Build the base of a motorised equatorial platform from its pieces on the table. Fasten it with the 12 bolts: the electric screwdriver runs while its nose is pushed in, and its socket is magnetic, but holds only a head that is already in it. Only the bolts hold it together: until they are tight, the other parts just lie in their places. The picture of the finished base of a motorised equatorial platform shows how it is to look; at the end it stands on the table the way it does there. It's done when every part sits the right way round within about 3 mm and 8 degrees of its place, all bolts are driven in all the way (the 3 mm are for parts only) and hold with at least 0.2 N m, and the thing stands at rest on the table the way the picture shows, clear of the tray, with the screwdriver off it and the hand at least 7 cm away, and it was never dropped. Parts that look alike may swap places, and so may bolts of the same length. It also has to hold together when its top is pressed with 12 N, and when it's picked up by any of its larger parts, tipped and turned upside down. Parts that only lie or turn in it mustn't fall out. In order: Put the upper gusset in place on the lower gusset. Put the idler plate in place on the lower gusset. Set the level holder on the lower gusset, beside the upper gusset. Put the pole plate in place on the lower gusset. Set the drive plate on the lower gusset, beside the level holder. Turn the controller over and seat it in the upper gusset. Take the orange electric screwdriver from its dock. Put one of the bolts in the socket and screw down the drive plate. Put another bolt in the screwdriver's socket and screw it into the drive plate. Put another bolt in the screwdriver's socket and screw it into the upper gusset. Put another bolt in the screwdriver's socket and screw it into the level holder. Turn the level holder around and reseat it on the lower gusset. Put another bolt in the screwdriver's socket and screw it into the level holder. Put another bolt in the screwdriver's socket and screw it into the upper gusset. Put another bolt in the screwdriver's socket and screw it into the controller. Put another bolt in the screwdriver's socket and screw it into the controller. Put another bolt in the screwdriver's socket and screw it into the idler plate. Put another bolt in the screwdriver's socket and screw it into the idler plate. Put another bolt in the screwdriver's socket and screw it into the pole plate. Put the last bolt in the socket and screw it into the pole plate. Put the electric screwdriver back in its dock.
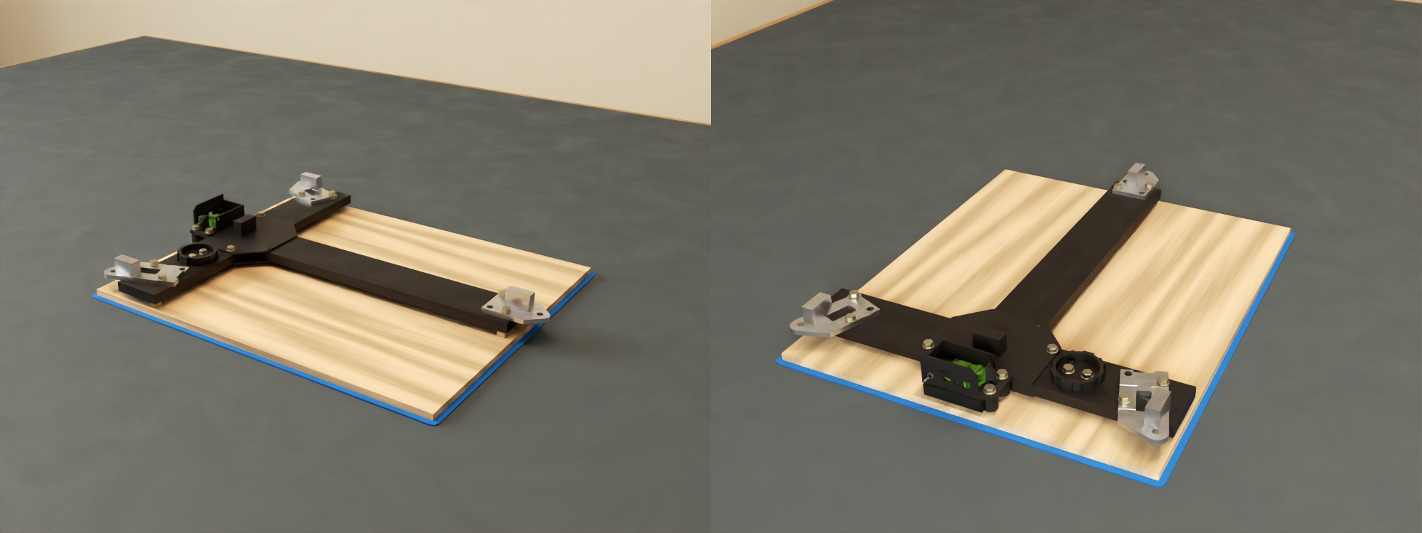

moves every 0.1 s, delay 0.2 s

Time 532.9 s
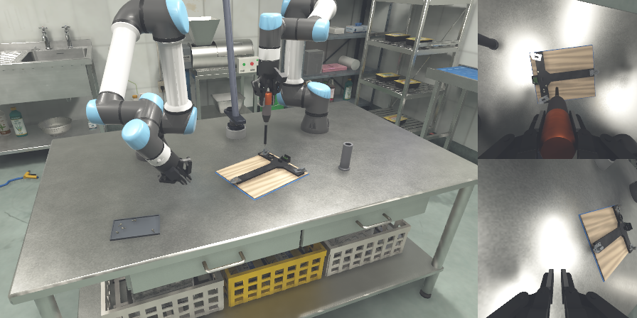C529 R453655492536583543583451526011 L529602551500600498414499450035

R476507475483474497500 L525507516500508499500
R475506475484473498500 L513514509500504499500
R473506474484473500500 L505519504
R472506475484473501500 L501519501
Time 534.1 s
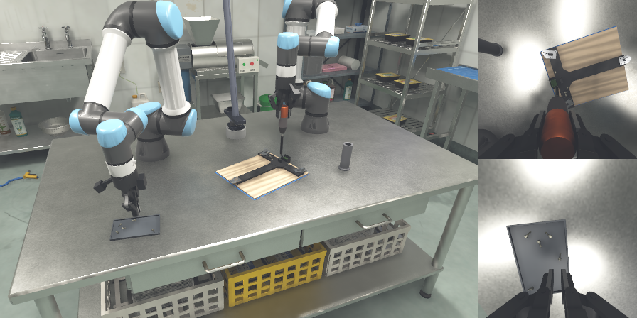C529 R417663458505600507486493599011 L545620561501600498406500465035

R495502494496493502500
hold
hold
hold
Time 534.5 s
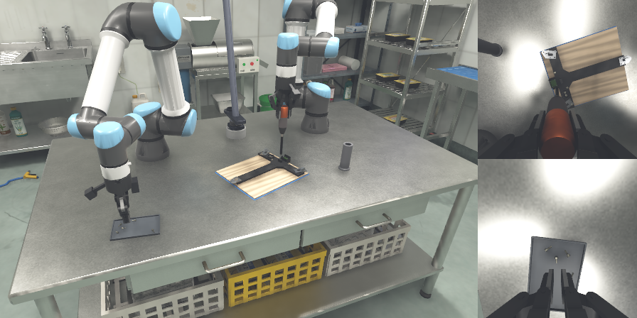C529 R413664453500600500467500595011 L545620561501600498406500465035

hold
hold
hold
hold
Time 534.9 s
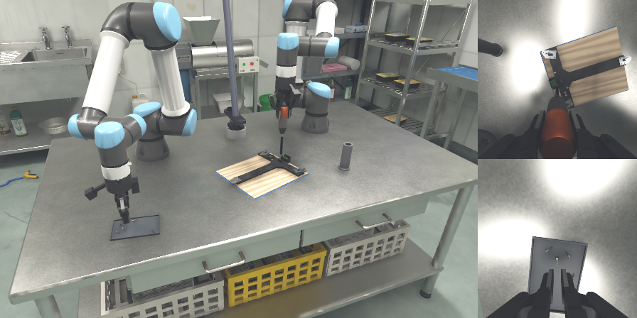C529 R413664453500600499467500594011 L545620561501600498406500465035

hold
hold
hold
hold
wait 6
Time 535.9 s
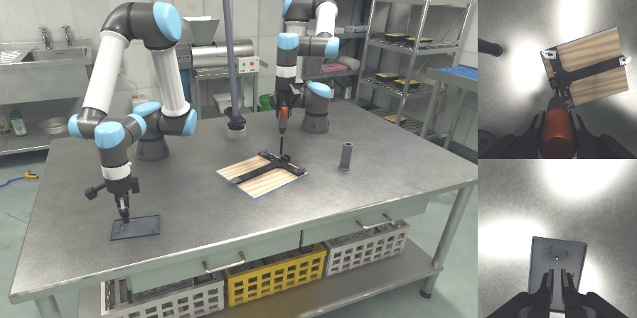C529 R413664453500600499467500594011 L545620561501600498406500465035

hold
hold
hold
hold
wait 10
